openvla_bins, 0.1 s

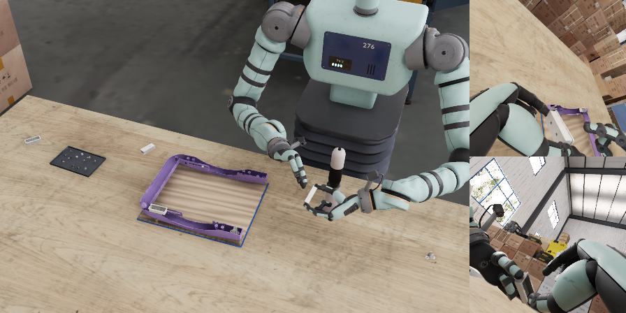R 176 66 1394, 39 89 -25, -2 -27 -96, 18, tips 12 18 104, 13 61 106, 5 37 62. L 198 104 1382, -80 -38 46, 52 -83 22, 28, tips 13 -10 105, 13 -65 105, 5 -37 55. Base. Camera 1132, 1 -77 -64

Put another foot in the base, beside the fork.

130 132 127 128 127 128 57 128 128 128 128 128 128 128 128 128 128 128 128 128 128 128 42 128 128 128 128 128 128 128 128 128 128 128 128
